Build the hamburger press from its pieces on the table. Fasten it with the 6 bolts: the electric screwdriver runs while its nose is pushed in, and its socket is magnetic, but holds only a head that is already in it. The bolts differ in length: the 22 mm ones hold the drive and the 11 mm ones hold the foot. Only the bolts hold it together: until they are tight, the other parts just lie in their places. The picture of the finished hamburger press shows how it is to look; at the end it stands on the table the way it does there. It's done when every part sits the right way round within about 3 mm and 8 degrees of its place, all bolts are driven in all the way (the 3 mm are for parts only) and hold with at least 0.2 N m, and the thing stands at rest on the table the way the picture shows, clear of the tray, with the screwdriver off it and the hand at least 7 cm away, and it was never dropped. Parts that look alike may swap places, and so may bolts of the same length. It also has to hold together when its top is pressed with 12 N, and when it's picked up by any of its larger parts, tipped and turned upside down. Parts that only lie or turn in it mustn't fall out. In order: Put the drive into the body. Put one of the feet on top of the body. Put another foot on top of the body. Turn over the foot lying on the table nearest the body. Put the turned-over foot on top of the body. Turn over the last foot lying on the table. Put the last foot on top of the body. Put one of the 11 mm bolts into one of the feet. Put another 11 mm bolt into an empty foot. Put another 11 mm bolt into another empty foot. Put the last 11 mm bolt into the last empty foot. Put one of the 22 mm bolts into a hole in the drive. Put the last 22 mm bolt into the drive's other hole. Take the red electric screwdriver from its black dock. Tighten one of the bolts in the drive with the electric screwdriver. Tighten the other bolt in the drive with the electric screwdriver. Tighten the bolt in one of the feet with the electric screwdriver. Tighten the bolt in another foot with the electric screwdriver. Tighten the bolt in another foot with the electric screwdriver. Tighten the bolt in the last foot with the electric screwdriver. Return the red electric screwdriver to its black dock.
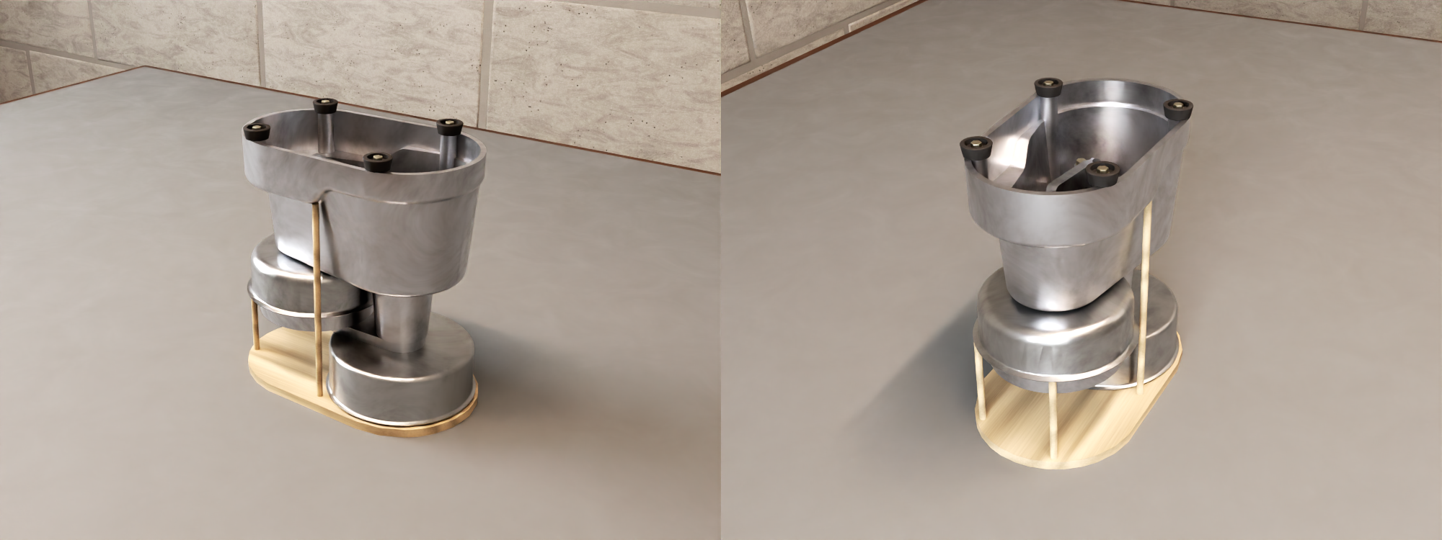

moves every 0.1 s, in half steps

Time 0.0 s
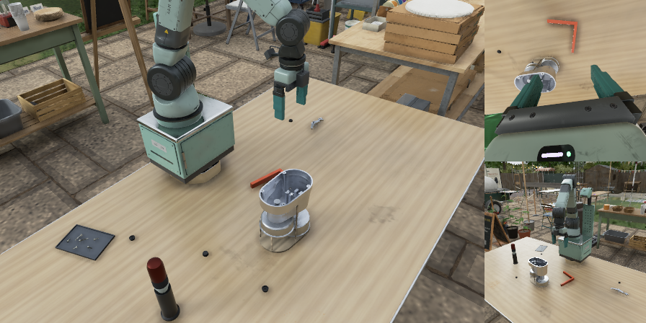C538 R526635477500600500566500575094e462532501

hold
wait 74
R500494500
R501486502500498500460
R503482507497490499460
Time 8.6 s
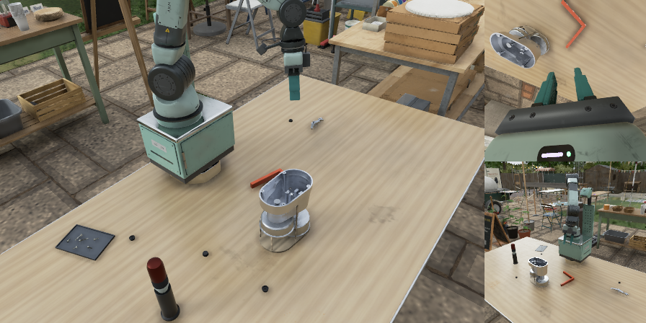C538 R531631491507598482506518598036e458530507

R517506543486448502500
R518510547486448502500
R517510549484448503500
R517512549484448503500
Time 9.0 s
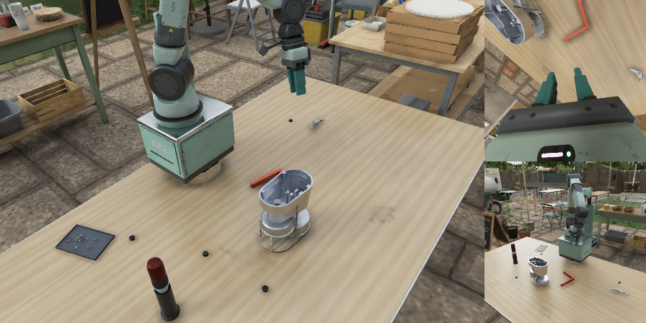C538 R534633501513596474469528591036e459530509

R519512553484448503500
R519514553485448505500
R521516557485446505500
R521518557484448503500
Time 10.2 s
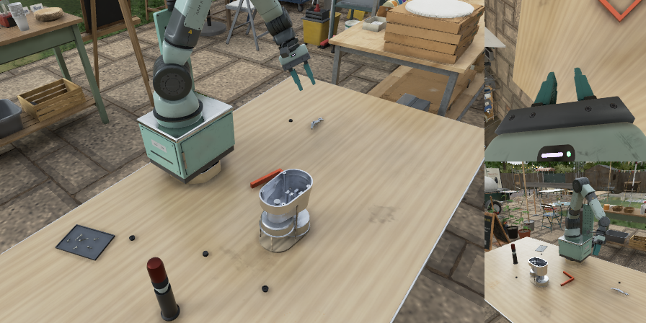C538 R548647537543584468410544495036e477537521

R523534562478450499500
R523536562476450495500
R522536560475452493500
R522538560473452494500
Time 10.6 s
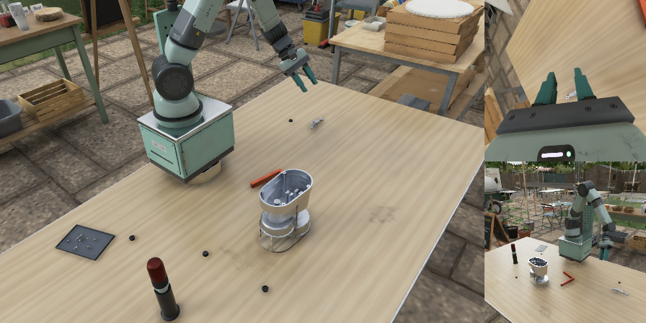C538 R552654549554579471418542461036e485543529

R523538558471454493500
R521542557470454491500
R520542555470456491500
R521544552468458488500
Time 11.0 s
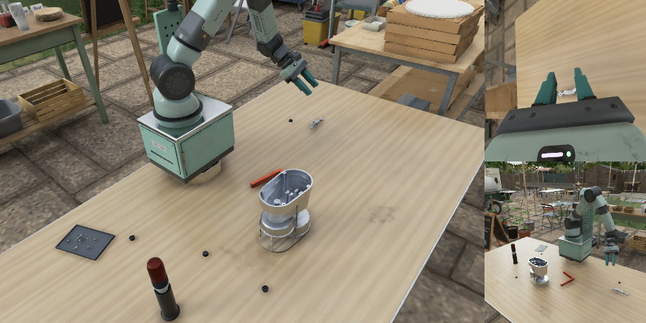C538 R557664562569568476442531425036e493552540

R518548551468458486500
R516548547467460484500
R515550544464462483500
R514554542463466481500
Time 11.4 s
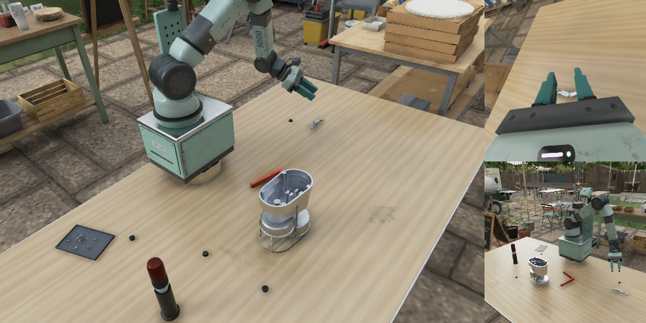C538 R561674572582554482470514406036e499565552

R516560541462468478500
R516568537462472478500
R515584535462474478500
R512584527470482481500
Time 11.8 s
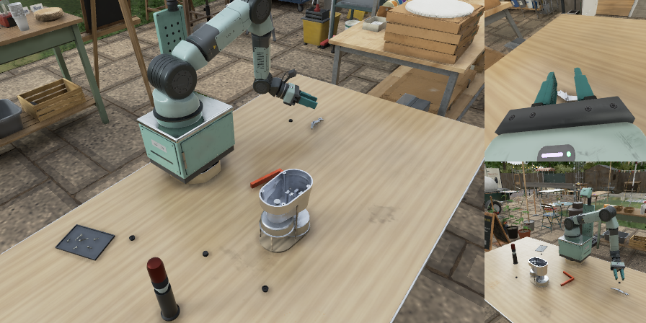C538 R564687579591538486487493401036e502586567

R505578517481488487500
R503558507490494493500
R501540502
R500522500
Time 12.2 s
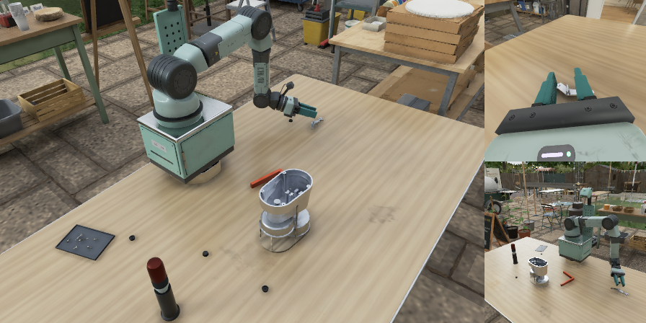C538 R565700581594531488492484402036e502602574

R499510498500500500500
R500502500
hold
hold
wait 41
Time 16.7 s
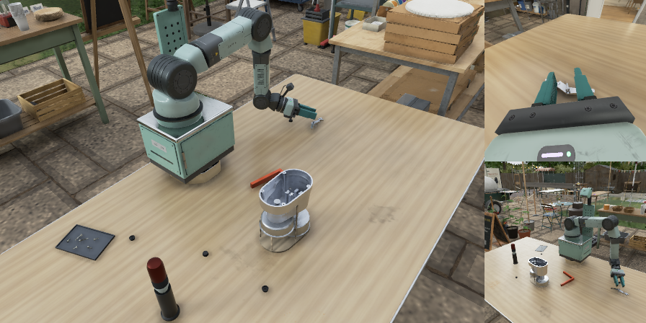C538 R564702581594531488492484402036e502603574

R500500500500500500480
R500506500
R500514500499498498500
R500518500
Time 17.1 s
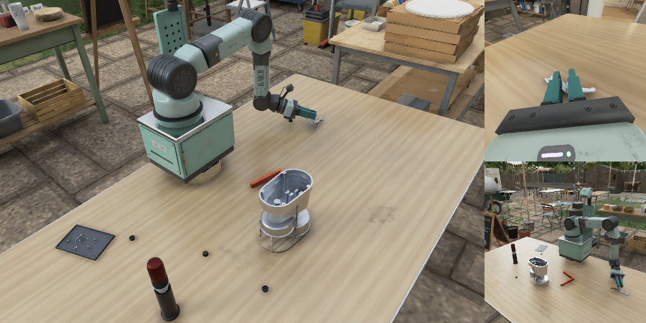C538 R565703581595530488493484402016e502605574

R499520498
R499516498
R499514498
R499510498
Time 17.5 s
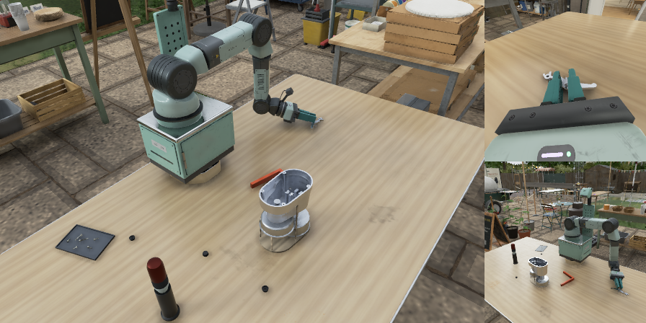C538 R564707581595530488493484402016e503609575

R499506498
R500504500
R500504500502500499484
hold
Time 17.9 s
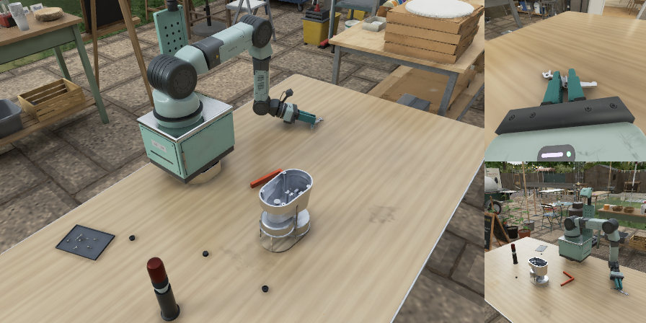C538 R564708580595530489493485401012e503610575

R500502500500500500500
hold
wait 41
R500498500
R500490500
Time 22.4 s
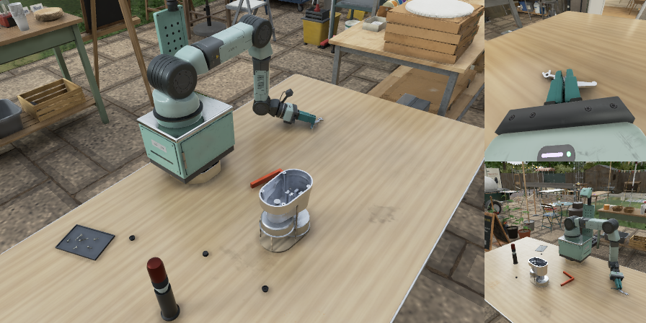C538 R564708581595530489493484401008e503610575

R501474497
R503452492502500504500
R504434483505500511500
R505422467511502521500
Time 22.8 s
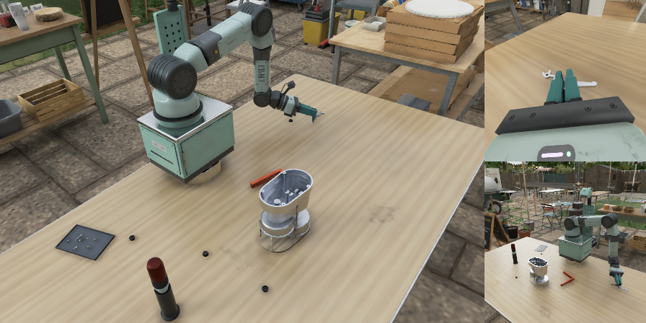C538 R565697578593535490494487401008e503599572

R505422452516502530500
R507428436520504539500
R506434425525504546500
R503442418525506546500
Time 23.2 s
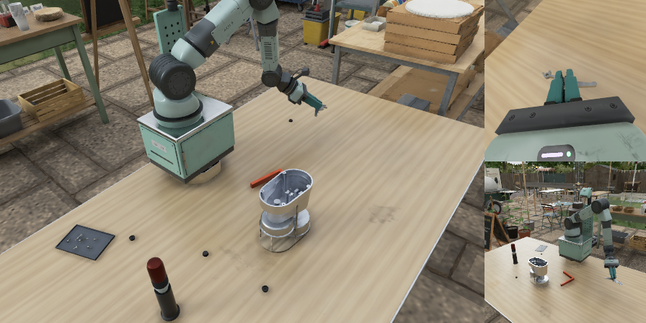C538 R566683566581558494494499400008e504571551

R500446415522508545500
R499452413519508544500
R498454407520508541500
R495458404519508538500
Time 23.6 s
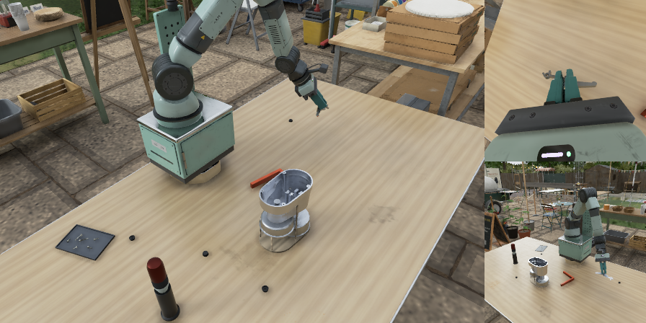C538 R565672546557582502485512402008e498553530

R493460400516510537500
R493464400515510535500
R490466402514510531500e478484501
R484468400511510530500
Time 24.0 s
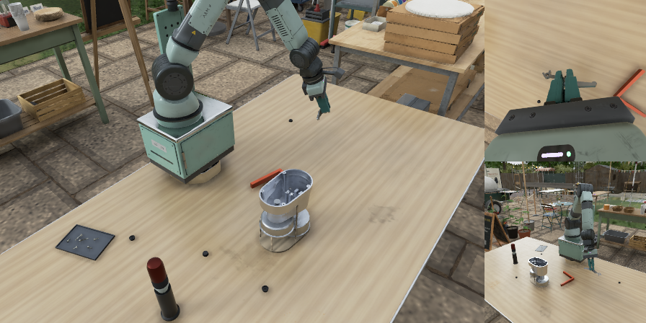C538 R563664525536593508475518405008e491546525

R483468396511510530500
R482472399510510528500
R478474396508512527500
R475478398508512527500
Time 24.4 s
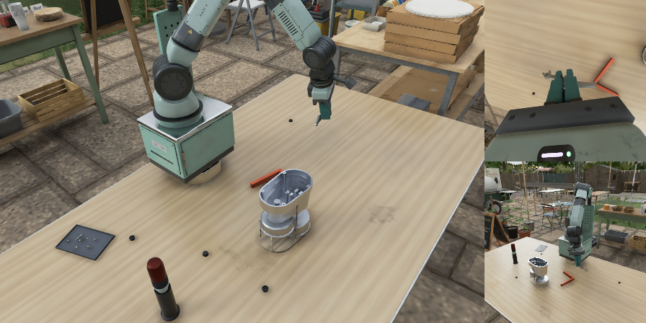C538 R559659506520597513465519408008e492546520

R473478398507512525500
R468480398507512525500
R465480400506510524500
R463484401505510522500
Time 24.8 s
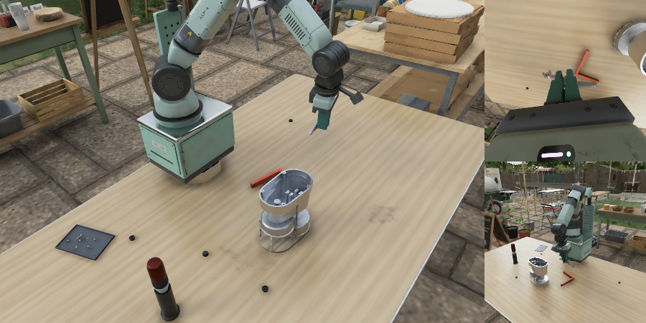C538 R551654482501598517454516413008e496548512

R460486400505512522500
R459488402504512520500
R456488401503514521500
R453490403502514519500
